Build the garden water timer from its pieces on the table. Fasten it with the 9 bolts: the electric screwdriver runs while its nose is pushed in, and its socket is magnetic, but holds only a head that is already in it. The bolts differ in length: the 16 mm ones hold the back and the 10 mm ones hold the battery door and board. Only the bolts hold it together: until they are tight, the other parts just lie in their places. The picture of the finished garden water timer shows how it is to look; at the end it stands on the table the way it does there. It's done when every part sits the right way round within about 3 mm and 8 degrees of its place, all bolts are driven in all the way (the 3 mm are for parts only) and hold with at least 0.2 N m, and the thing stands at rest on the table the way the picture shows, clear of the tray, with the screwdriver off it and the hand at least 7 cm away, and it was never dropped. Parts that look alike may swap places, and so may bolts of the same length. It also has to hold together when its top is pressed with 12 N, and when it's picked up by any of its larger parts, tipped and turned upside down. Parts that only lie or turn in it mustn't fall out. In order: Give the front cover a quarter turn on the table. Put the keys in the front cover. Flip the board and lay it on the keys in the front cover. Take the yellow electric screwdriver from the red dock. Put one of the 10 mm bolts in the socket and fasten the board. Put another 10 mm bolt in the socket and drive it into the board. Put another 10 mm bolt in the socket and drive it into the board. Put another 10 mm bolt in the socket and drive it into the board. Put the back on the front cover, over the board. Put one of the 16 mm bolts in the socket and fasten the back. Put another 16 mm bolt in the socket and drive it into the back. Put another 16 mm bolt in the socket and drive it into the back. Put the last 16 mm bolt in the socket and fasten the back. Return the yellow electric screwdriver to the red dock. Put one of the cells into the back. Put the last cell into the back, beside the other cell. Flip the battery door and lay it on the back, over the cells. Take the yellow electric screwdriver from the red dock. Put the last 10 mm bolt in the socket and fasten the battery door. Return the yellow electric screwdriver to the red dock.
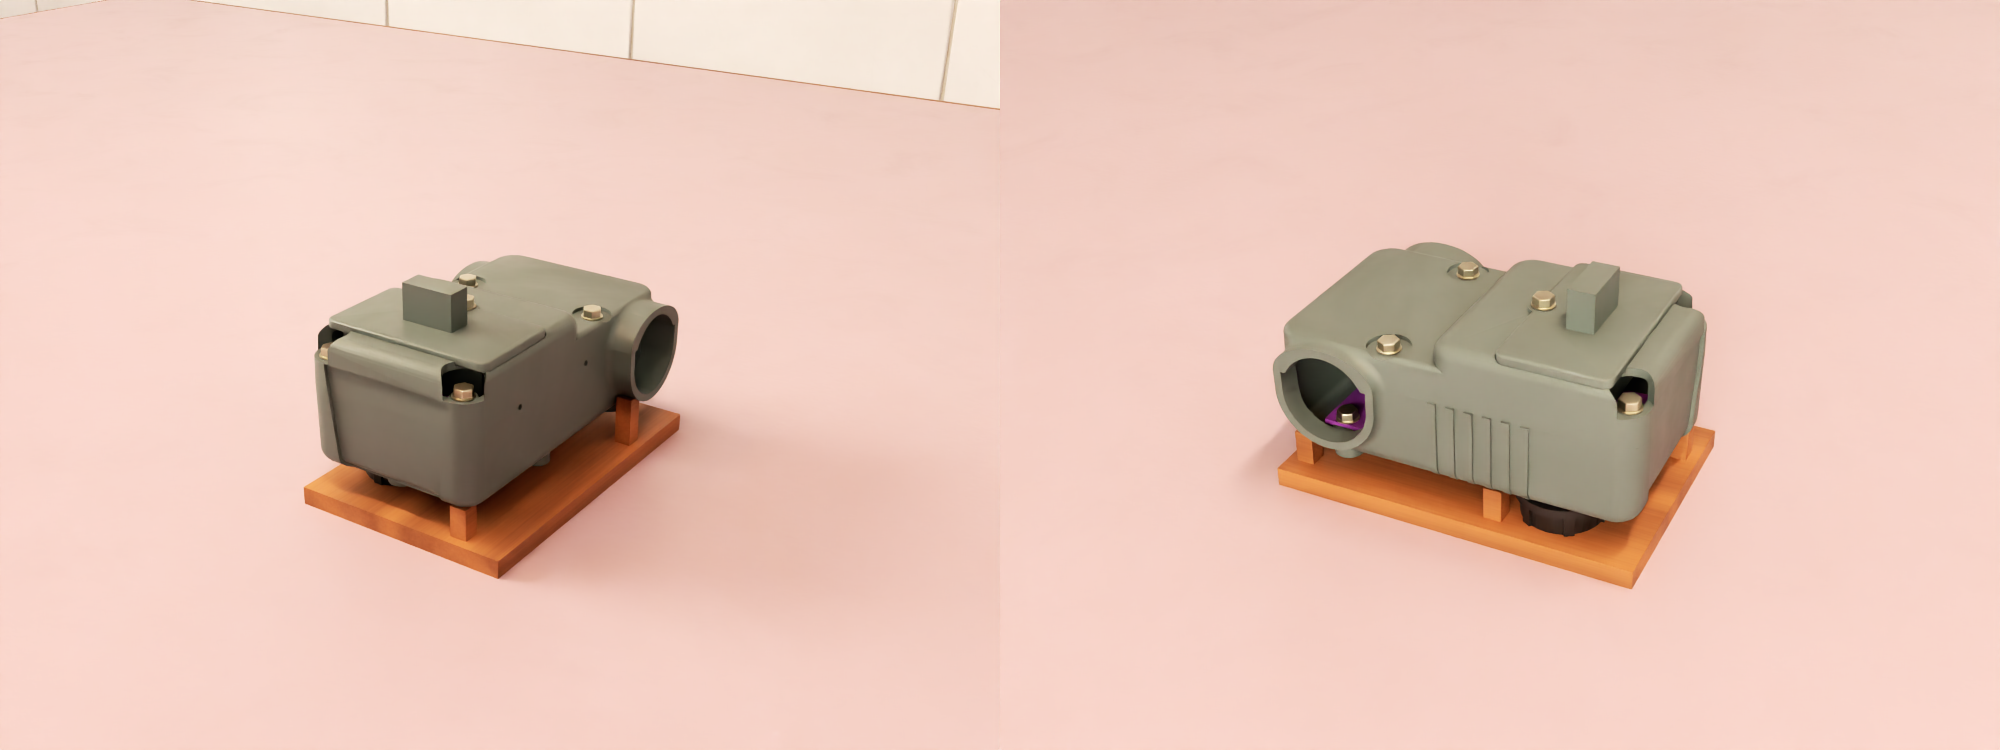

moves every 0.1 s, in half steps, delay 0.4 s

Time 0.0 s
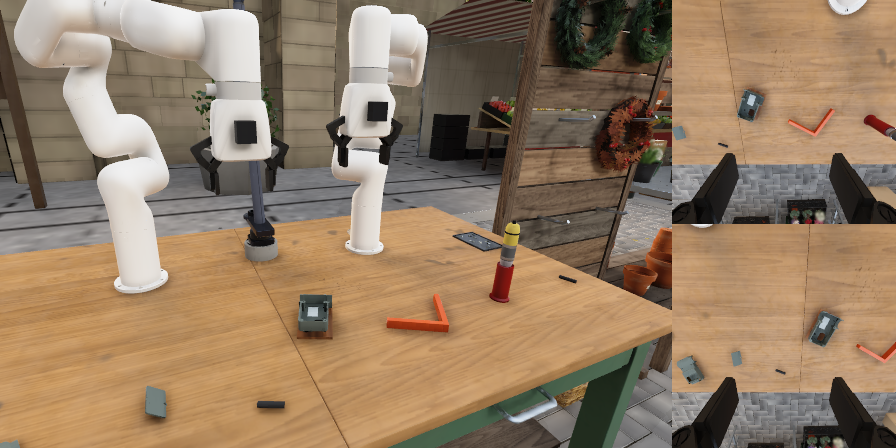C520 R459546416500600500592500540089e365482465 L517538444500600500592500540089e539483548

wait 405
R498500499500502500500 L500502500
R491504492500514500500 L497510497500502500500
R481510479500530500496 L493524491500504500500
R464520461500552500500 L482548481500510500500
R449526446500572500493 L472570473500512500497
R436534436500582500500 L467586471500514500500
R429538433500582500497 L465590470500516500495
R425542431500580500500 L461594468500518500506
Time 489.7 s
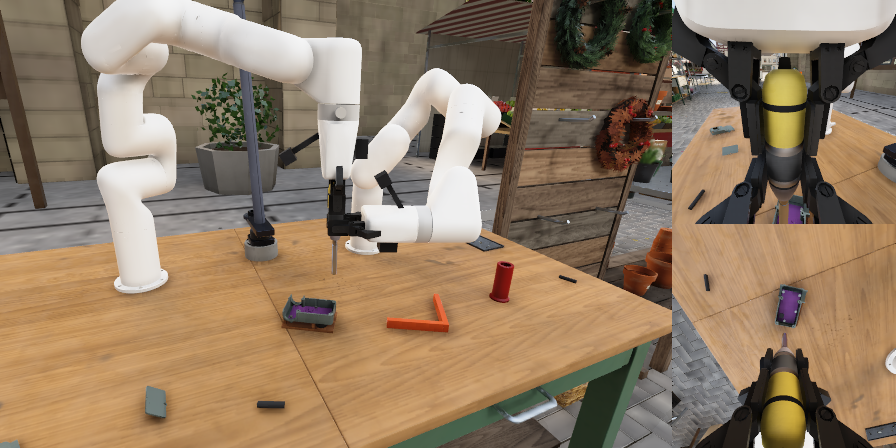C520 R502554423500600499493501600031e400485456 L501564423400500493493499600031e575500512

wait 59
R501500503500500500522
hold
hold
L498500499
R497502497
hold
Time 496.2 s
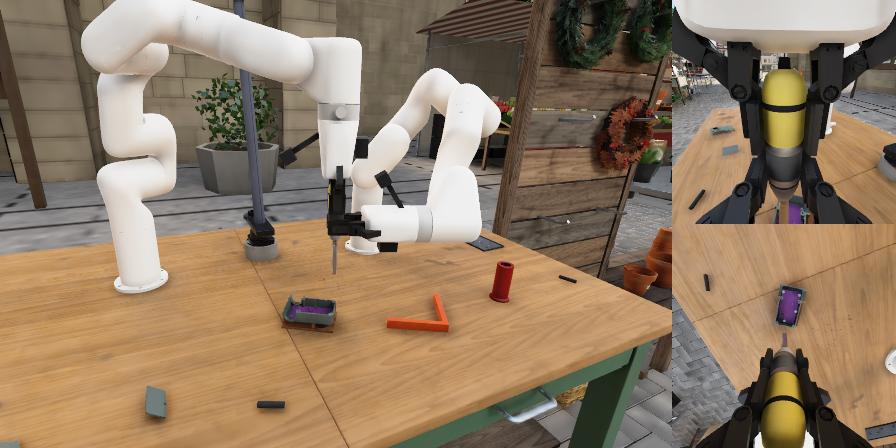C520 R502554423500600499493501600031e400485456 L501564423400500493493500600031e575500512

hold
hold
hold
hold
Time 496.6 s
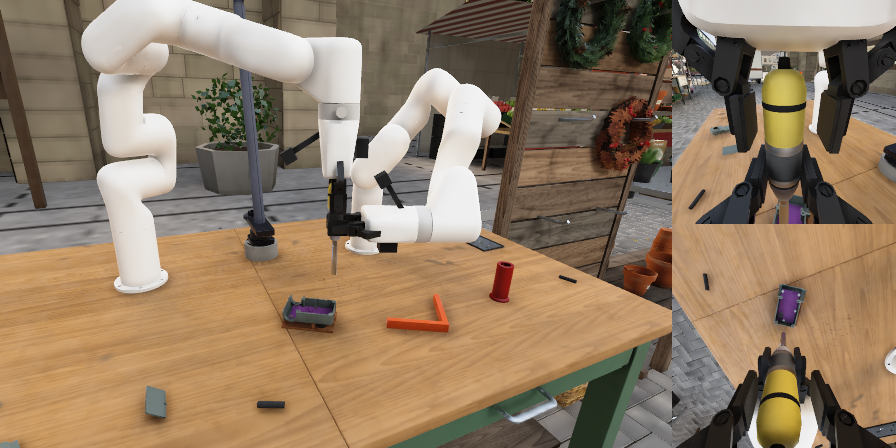C520 R503554423501600499493501600053e400485456 L501564422400500493493499600031e575500512

R500492500
R500478500
R500458500
R501436498
R497422497
R490418493500496500500
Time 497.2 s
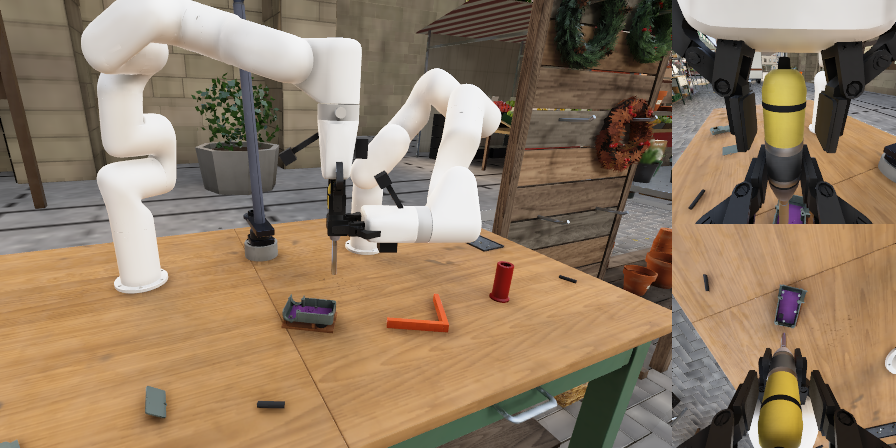C520 R502554423500600499493501600053e400485456 L501564422400500493493499600031e575500512

R474436480500486500506
R447472456500468500500
R426506438501456503504 L507500503
R421520434499452502500 L521500507
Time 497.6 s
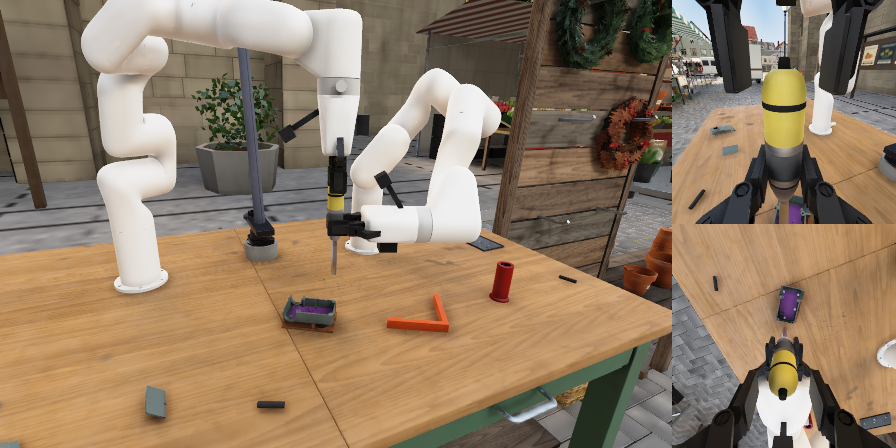C520 R502541423501600499493501600053e400485456 L501564422400500493493499600031e575500512

R419520435500450500500 L545500512
R418520433500452500500 L569500521
R419524435500452500504 L590500529
R425528440498452499500 L599498533
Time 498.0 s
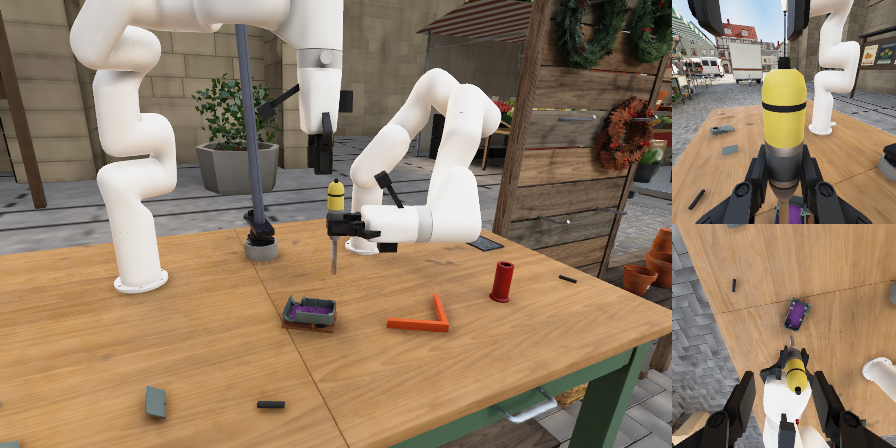C520 R492534414501600499473501596060e395483457 L502564423400500493493499600031e575500512

R425532436498452499505 L601494538
R423538430499452502500 L602494547
R426540434499454502500 L592494550
R429542437498454499500 L584496547
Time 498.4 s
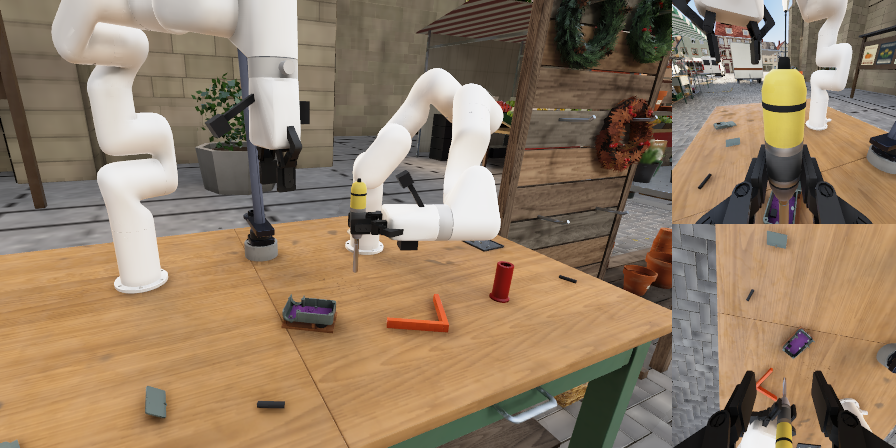C520 R473539399501600499437502577061e385481461 L517564428400500493493499600031e576500519

R428544439498454499504 L572500539
R426548438497456501500 L553502529
R428552439497456501500 L530500517
R431552442498456499500
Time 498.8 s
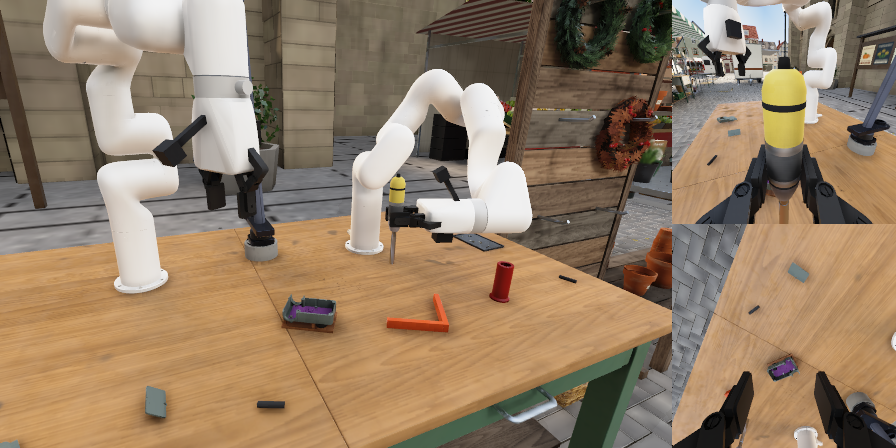C520 R459547386501600499416501554063e382481462 L535563437400501492492499600031e578500524

R430552444498456499503
R428556444498456499500 L500500500
R430558444497458501500
R429560442497458501500
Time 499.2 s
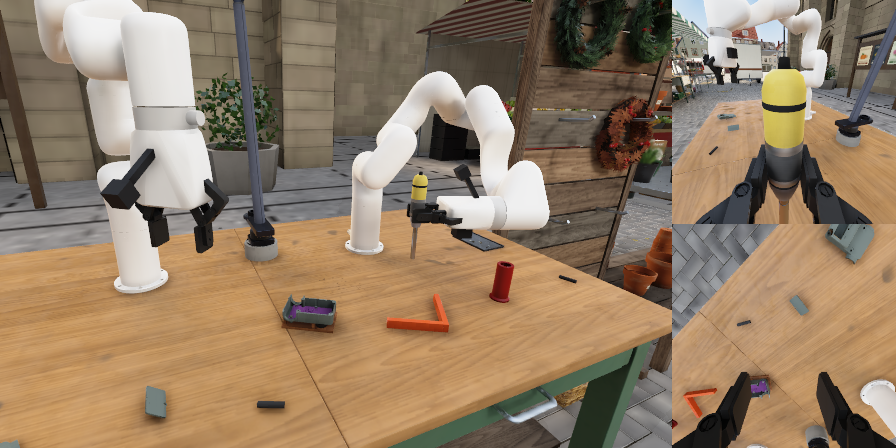C520 R444557373502600499403502523067e381481460 L547563443400500493493499600031e580501528

R432558441497458501503
R434560441498460499500
R439562444498460499500
R436564447496460500500
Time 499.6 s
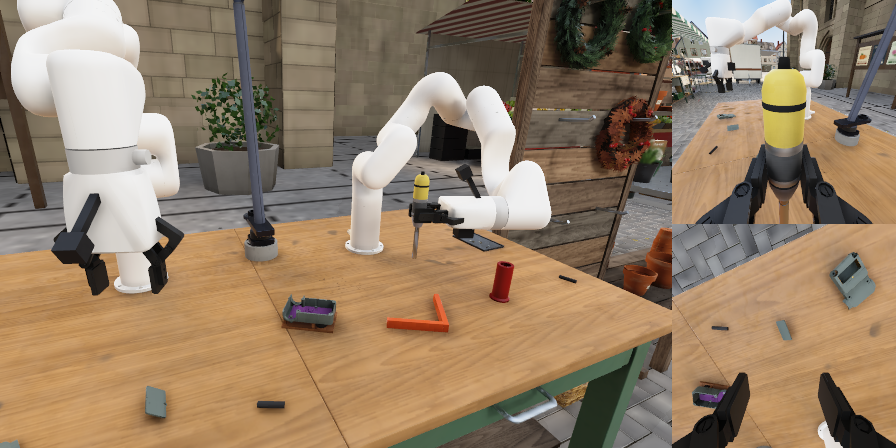C520 R429568361502600499400502491070e383482455 L548563443400500493493499600031e580502528

R437564449496460500503
R436564447497462501500
R442562447498464499500
R445564451498466499500
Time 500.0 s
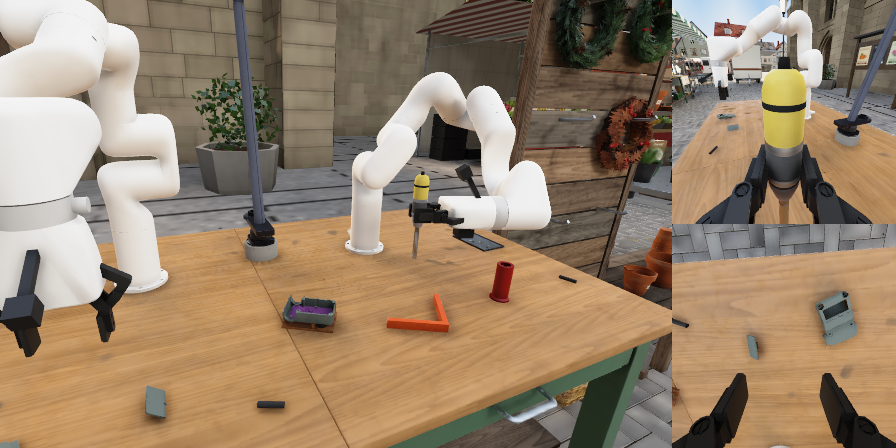C520 R415581348503600499408502462073e386484445 L548563443400500493493499600031e580502528

R455552462497472501500
R472536475497480501500
R481520483498490499505
R492508492498496499500
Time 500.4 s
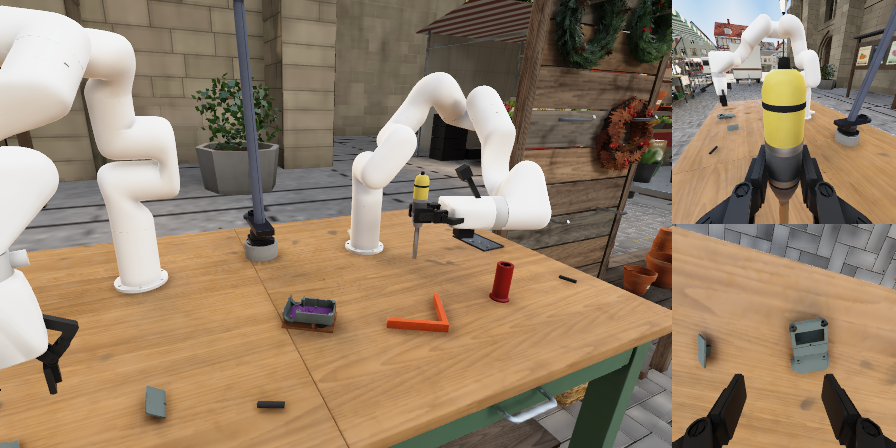C520 R402595337503600498423501437076e388489433 L548563443400500493493499600031e580502528

hold
hold
R500498500500500500496
hold
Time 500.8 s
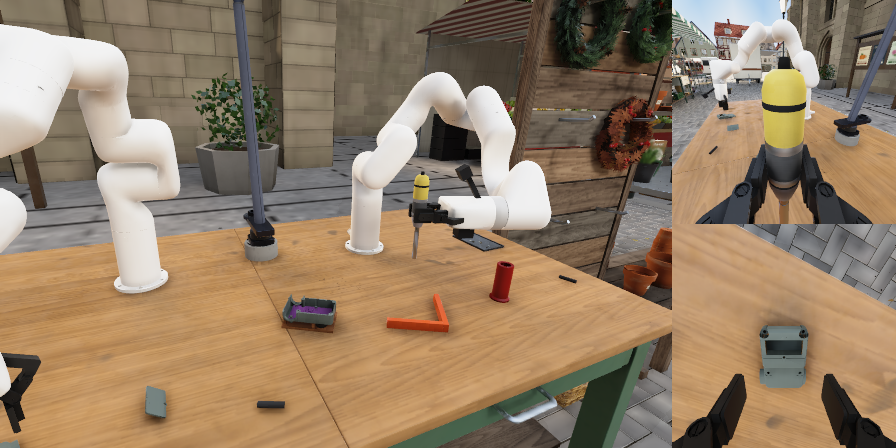C520 R394604330503600498433501426076e387494425 L548563443400500493493499600031e580502528

hold
R500500500500500500507
hold
hold
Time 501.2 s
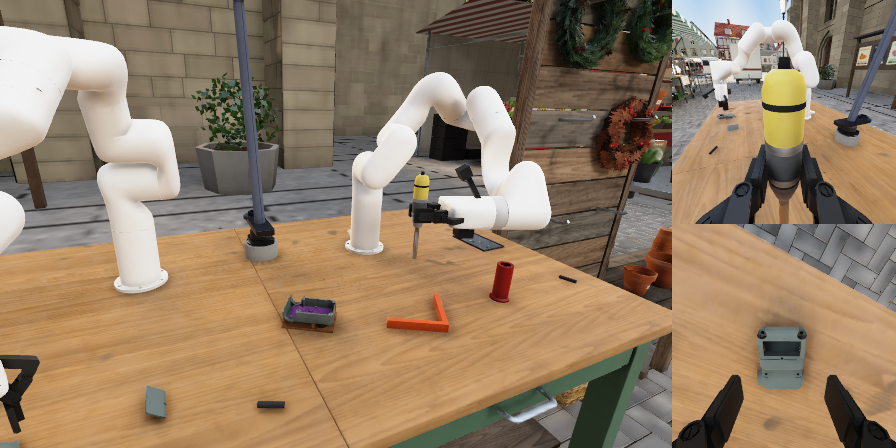C520 R394604330503600498434500425081e387494425 L548563443400500493493499600031e580502528

hold
hold
hold
hold
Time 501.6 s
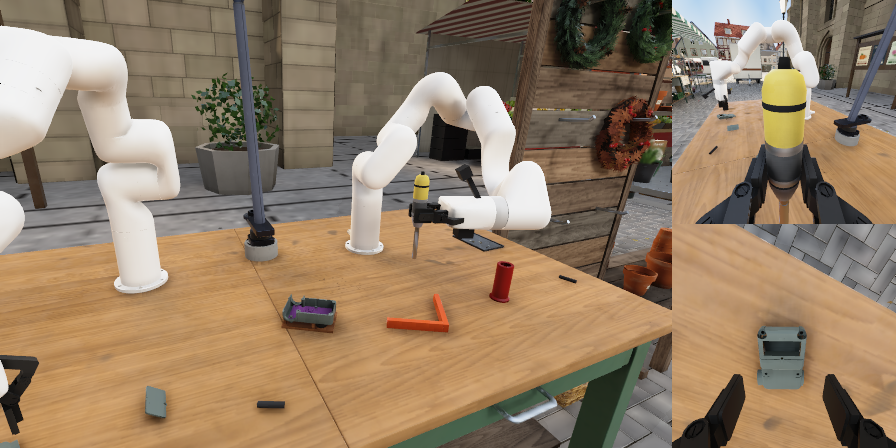C520 R394604330503600498434500425078e387494425 L548563443400500493493499600031e580502528

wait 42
R499506502498500499500
R498520504494502493500
R498534506491502490500
R497540503491502492500
R502540501492500492500
R503540499
R499534497
R505524498498500499500
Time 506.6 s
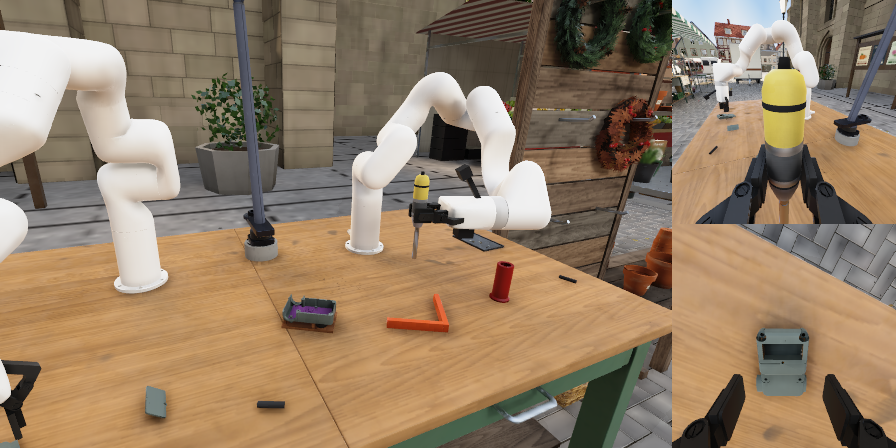C520 R394608331507600494433501426078e386494425 L548563443400500493493499600031e580502528

R503514497
hold
hold
hold
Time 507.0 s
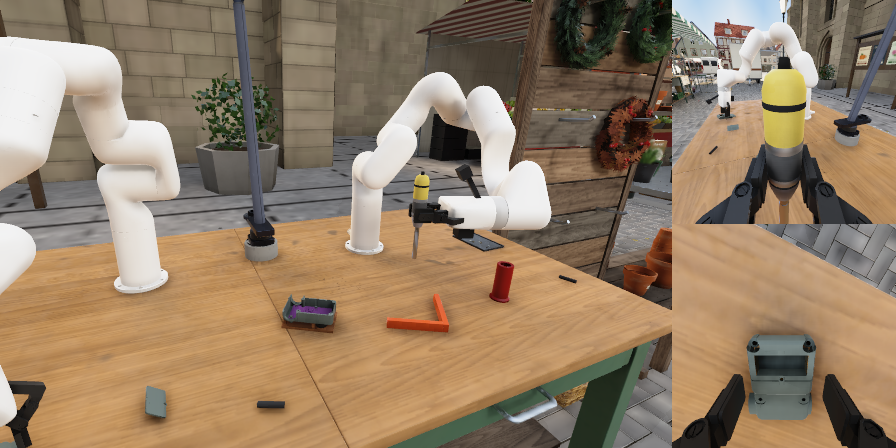C520 R394616331510599491433501426078e386496422 L548563443400500493493499600031e580502528

R500500500500500500475
hold
hold
hold
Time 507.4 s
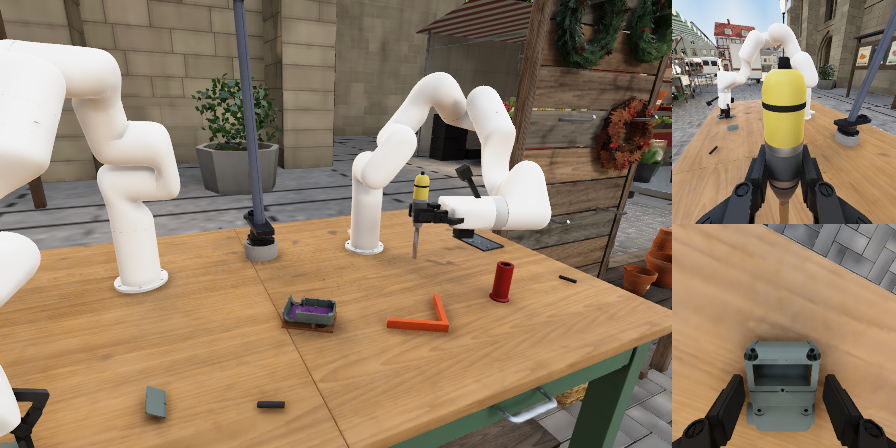C520 R395618330511599491433500426078e386497421 L548563443400500493493499600031e580502528

hold
hold
hold
hold
R500500500500500500490
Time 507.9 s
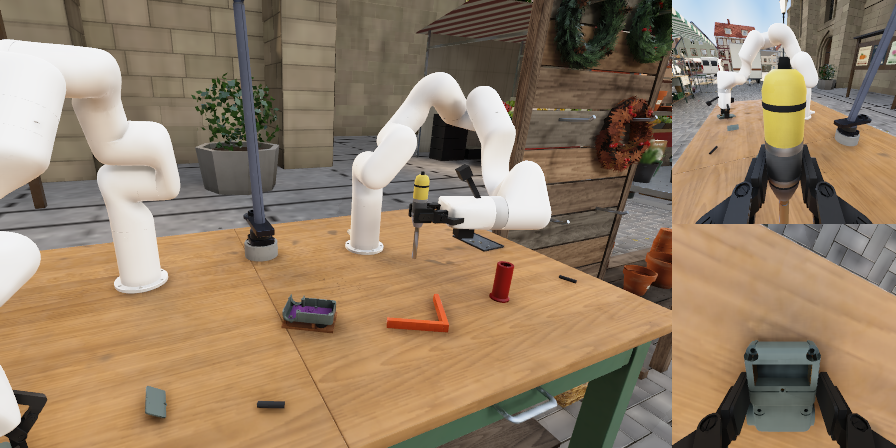C520 R395618330511599491433500426062e386497421 L548563443400500493493499600031e580502528

hold
hold
hold
hold
